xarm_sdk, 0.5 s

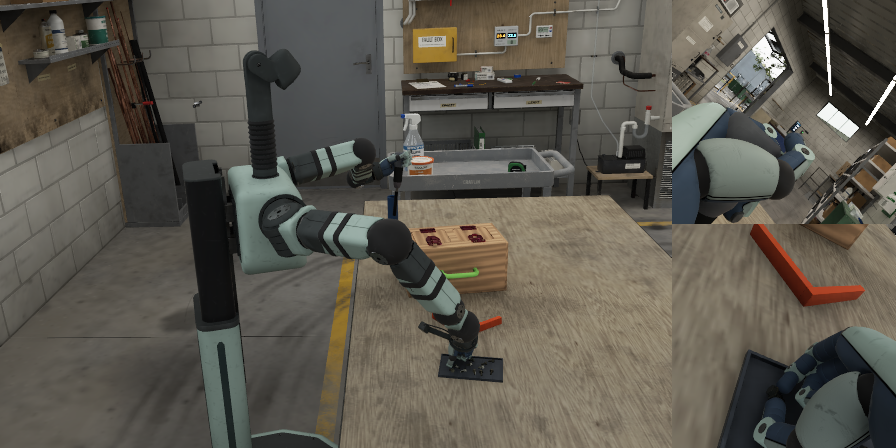R 430 -314 0, -20 21 -96, 71 71 0, 1, tips 15 29 90, 15 49 91, 5 37 62, -8 34 56. L 595 419 320, 64 -73 23, -72 -68 -15, 0, tips 32 -51 88, 17 -32 68, 5 -29 64, -8 -24 59. Base. Camera -135 -1635 892, 20 92 -34, 97 -23 -5
right.set_servo_cartesian([430.2, -314.5, -0.1, 179.8, -16.8, 135.1])
right.set_gripper_position(11)
right.move_thumb(14.7, 29.3, 89.8)
right.move_index(15.2, 49.3, 91.3)
right.move_middle(5.1, 36.6, 62.0)
right.move_ring(-8.4, 34.0, 55.5)
left.set_servo_cartesian([594.6, 418.7, 319.8, -33.5, -73.9, 166.0])
left.set_gripper_position(0)
left.move_thumb(31.8, -51.2, 87.9)
left.move_index(16.5, -31.6, 67.5)
left.move_middle(4.8, -29.1, 64.2)
left.move_ring(-7.5, -24.3, 58.6)
base.move(0.0, 0.0, 0.0)

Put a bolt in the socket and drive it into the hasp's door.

right.set_servo_cartesian([429.7, -315.1, -2.8, 180.0, -17.0, 135.1])
right.set_gripper_position(0)
right.move_thumb(15.4, 37.2, 87.2)
right.move_index(16.9, 41.6, 88.4)
right.move_middle(5.2, 36.6, 57.2)
right.move_ring(-8.4, 34.0, 51.1)
left.set_servo_cartesian([594.7, 418.1, 320.5, -34.0, -74.2, 166.5])
left.move_thumb(28.8, -63.2, 79.9)
left.move_index(16.0, -38.5, 43.5)
left.move_middle(5.3, -37.1, 41.2)
left.move_ring(-7.1, -36.4, 36.9)
base.move(-0.1, 0.3, 0.0)
